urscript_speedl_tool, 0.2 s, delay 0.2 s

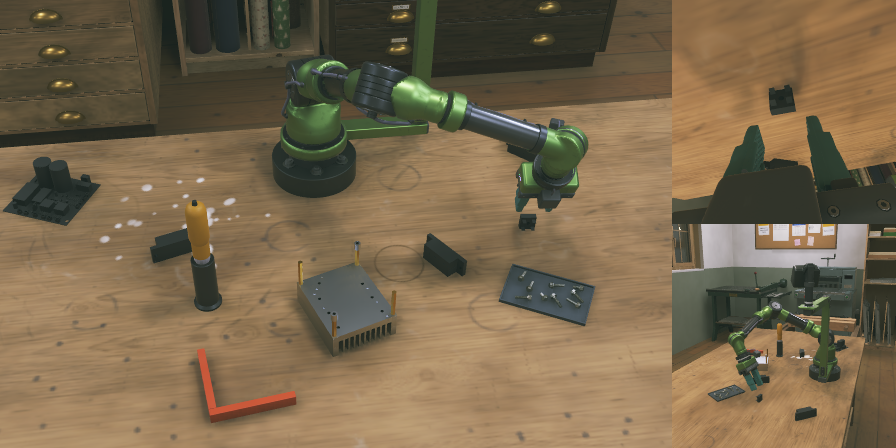R 363 996 1193, -1 89 45, -100 0 -1, 43. Camera 1070, 0 66 75, 100 0 0

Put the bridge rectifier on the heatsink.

speedl(in_tool([0.041, -0.001, 0.020, -0.01, -0.69, 0.00]), a=5)
rq_move(139)
